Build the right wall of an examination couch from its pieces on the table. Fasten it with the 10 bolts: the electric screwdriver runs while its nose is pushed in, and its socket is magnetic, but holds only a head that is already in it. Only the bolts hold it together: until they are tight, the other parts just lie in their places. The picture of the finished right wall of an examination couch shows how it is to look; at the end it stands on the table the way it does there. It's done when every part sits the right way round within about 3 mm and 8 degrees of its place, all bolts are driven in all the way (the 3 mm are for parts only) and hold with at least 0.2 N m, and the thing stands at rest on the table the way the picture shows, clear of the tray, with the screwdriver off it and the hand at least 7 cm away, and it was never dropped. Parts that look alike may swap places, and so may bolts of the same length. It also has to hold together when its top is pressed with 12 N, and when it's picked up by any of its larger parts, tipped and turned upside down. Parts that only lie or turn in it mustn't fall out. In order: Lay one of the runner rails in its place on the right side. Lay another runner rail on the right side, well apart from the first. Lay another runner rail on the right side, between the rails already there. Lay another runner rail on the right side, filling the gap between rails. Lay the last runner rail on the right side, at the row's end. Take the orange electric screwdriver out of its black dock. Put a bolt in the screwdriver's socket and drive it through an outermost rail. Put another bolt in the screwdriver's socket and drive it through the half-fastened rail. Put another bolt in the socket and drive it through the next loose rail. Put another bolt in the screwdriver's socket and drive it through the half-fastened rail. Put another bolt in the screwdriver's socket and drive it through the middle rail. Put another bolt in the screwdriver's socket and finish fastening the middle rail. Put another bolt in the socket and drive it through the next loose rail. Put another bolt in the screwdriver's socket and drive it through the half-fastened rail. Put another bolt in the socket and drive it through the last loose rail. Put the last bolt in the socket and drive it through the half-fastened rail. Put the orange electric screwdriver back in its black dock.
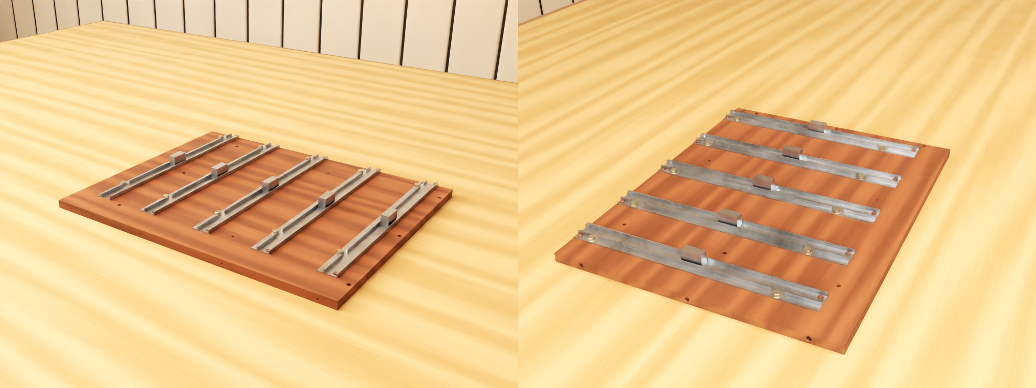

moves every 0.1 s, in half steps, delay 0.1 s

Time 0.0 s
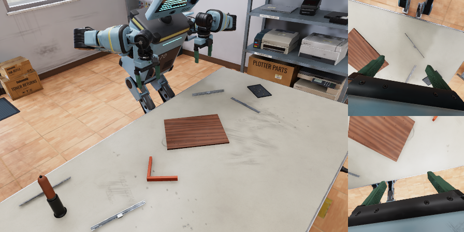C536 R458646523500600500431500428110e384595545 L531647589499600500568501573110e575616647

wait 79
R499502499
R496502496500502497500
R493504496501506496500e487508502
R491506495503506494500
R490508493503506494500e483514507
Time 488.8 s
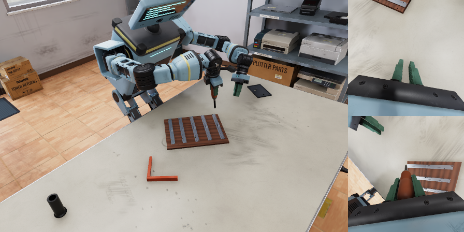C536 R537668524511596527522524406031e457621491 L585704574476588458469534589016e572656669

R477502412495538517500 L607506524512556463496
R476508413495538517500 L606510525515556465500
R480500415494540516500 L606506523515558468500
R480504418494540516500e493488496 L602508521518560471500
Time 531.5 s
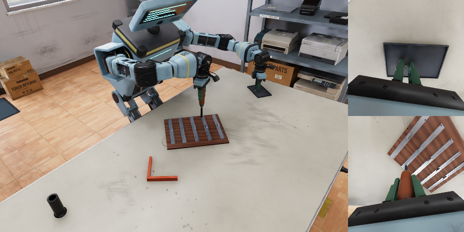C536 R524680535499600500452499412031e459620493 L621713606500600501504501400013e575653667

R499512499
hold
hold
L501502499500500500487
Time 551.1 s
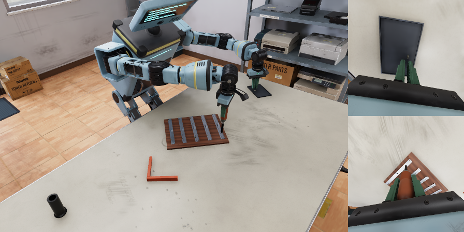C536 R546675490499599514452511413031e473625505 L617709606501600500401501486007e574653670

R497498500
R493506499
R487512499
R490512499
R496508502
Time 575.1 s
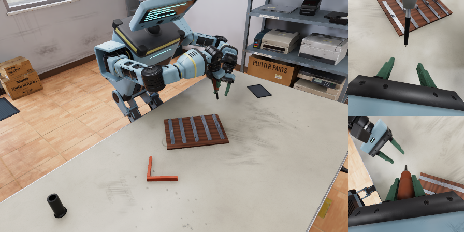C536 R544668547514594531542523412031e466626499 L557697576472581448422512561060e569658681

R487502448495564530500 L544462583530536460500
R487508445493564529500 L547462585533538463500
R489510447493562526500e500480503 L546462584534540466500
R495514458491560525500 L541466574535540470500e508470497
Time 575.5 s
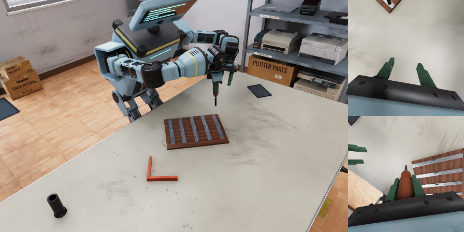C536 R542669536505598522491522403031e466623499 L566689594486596475447514583060e570648683

R498518466491556522500e509490511 L535472563534538474500
R499524483492546517500 L525482550529530480500e509496487
R505512494493536510500e511492512 L520482534521522486500
R499520501496520507500 L508494521514514494500e505504491
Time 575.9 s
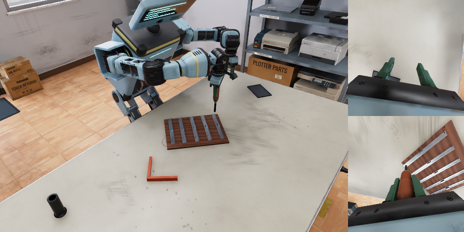C536 R542675531498599515455512412031e468623501 L572684605498600497469502595060e572645682

Re502490504
Le503506497
R503492500500500500500e501492501
L497504503501500501500e503510497
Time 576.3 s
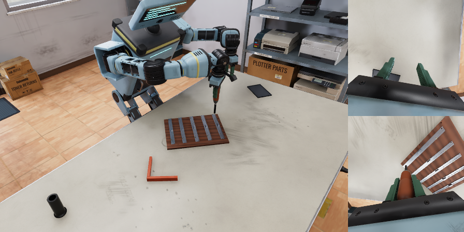C536 R542675531498599514452511413031e469622501 L573684606499600499471500596060e572646681

hold
L500500500
R499506499
hold
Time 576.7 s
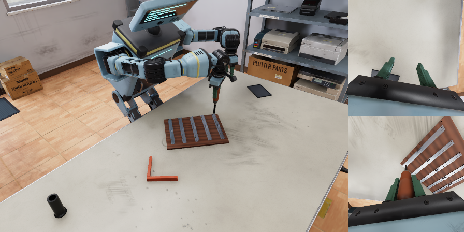C536 R542674531498599514452511413031e469621502 L573683606499600499471500596060e572645681

hold
hold
hold
hold
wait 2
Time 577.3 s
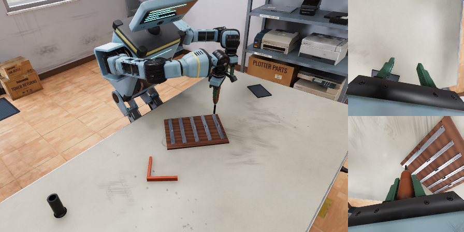C536 R542674531498599514452511413031e469621502 L573683606499600499471500596060e572645681

hold
hold
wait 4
R499500501
R493508502
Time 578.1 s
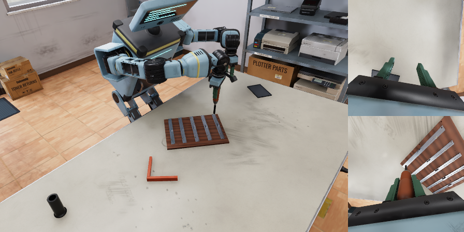C536 R542675531498599514452511413031e469621502 L573683606499600499471500596060e572645681

R487516502
R490516502
R497508503
R500502506
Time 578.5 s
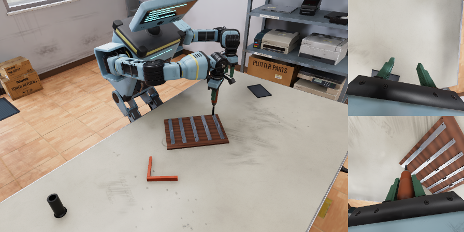C536 R540677531498599514452511413031e467622500 L573683606499600499471500596060e572645681

R499504507
R498502514493500499500
R497496519486500498500
R497496521483500498500
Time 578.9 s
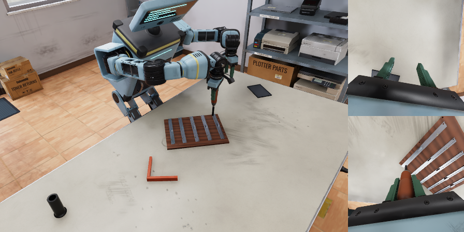C536 R540678534499600508452506412031e468621501 L573683606499600499471500596060e572645681

R500498518484500499500
R499498513490500499500
hold
hold
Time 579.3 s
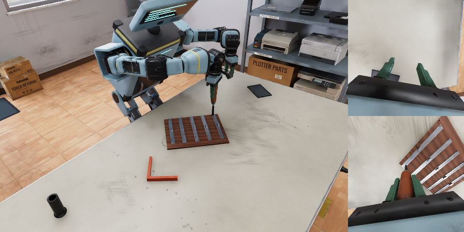C536 R540678537500600500452499412031e470619503 L573683606499600499471500596060e572645681

hold
hold
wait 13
R500500500
R500504500
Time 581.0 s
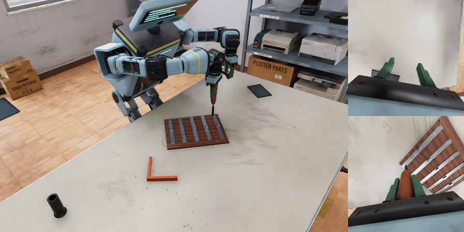C536 R540678537500600500452500412031e470619503 L573683606499600499471500596060e572645681

R500510500
R499514501
hold
hold
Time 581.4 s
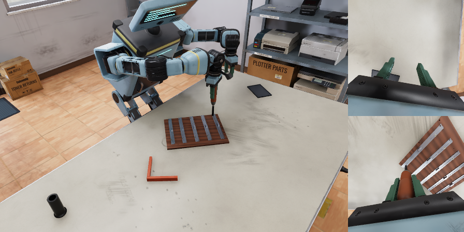C536 R540679537500600500452500412031e470619503 L573683606499600499471500596060e572645681

R500510500
hold
hold
R500512500
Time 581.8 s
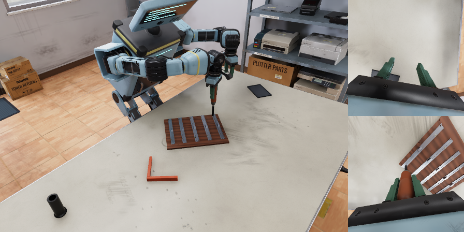C536 R540679537500600500452500412031e470620503 L573683606499600499471500596060e572645681

hold
hold
hold
hold
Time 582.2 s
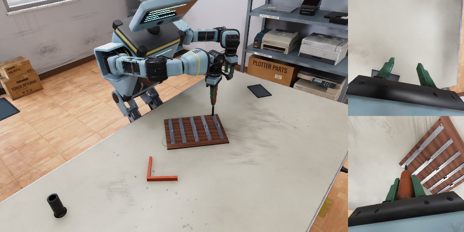C536 R540679537500600500452500412031e470620503 L573683606499600499471500596060e572645681

R499512501
hold
hold
hold
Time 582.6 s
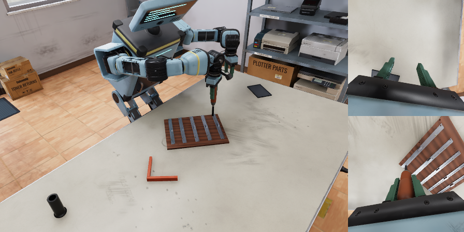C536 R540680537500600499452500412031e470620503 L573683606499600499471500596060e572645681

R500512500
hold
hold
hold
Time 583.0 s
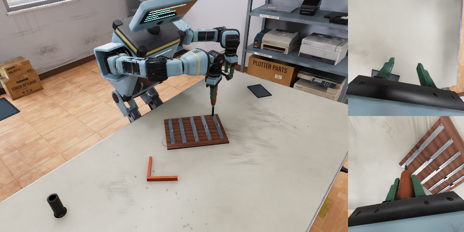C536 R540680537500600500452500412031e470620503 L573683606499600499471500596060e572645681

hold
R500512500
hold
R499512501
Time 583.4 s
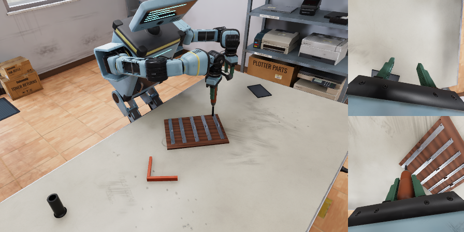C536 R540680537500600500452500412031e470620503 L573683606499600499471500596060e572645681

R499512501
hold
hold
hold
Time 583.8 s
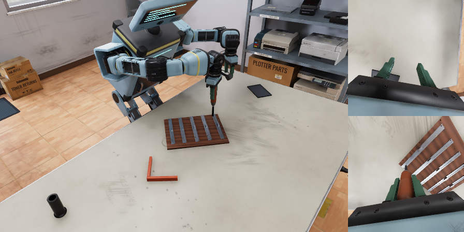C536 R540680537500600499452500412031e470620503 L573683606499600499471500596060e572645681

hold
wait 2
Re510680507
hold
hold
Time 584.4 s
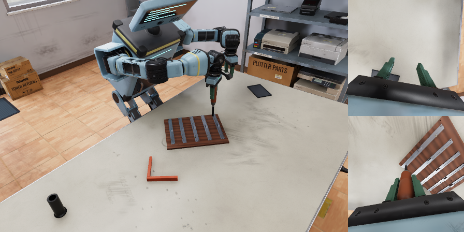C536 R540680538499600496455496411031e472636504 L573683606499600499471500596060e572645681

hold
R500510497
R500510500
hold
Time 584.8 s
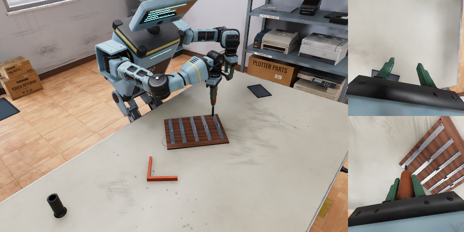C536 R540680537500600500452500412031e471642504 L573683606499600499471500596060e572645681

R500512500
hold
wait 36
R500510497503500500500
R495504493508500497500
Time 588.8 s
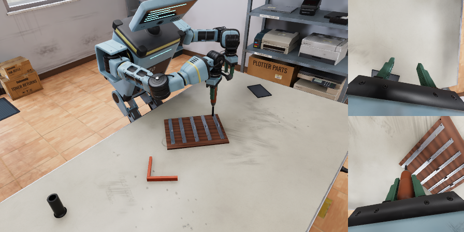C536 R540680537500600500452500412031e471642504 L573683606499600499471500596060e572645681

R492502482517500493500
R487506472526500489500
R481510467530500484500
R478514467532500483500
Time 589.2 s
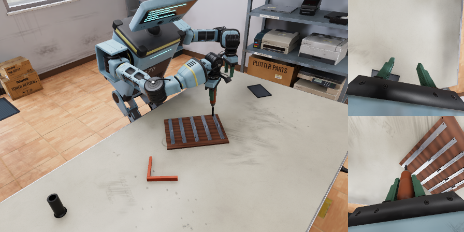C536 R538680532507599515453516413031e462647496 L573683606499600499471500596060e572645681

R480514468530500484500
R485512475525500487500
R488508481519500490500
R495496490511500497500
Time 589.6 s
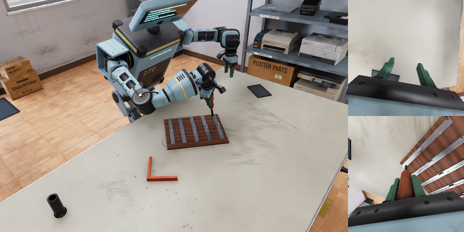C536 R533681525519591536456541420031e450655490 L573683606499600499471500596060e572645681

R498482496501500501500
R499472499485500508500
R500470494473500516500
R495462493463500520500e543432515
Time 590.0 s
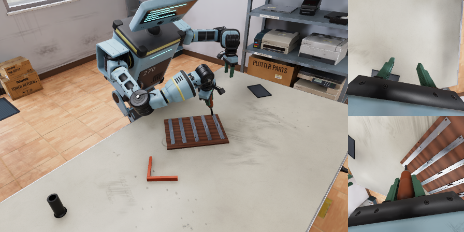C536 R533677524514595527454531417031e454650491 L573683606499600499471500596060e572645681

R494456492459500522500e542416516
R495460490466500517500e533418514
R497472492477500514500e522436512
R498484496488500508500
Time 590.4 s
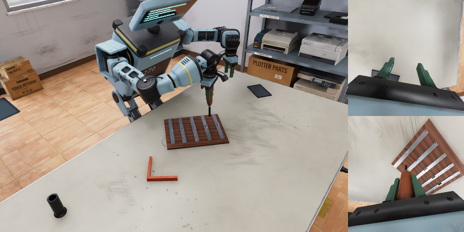C536 R532669522500600502452502412031e462633494 L573683606499600499471500596060e572645681

hold
R500498500
hold
hold
B499497500
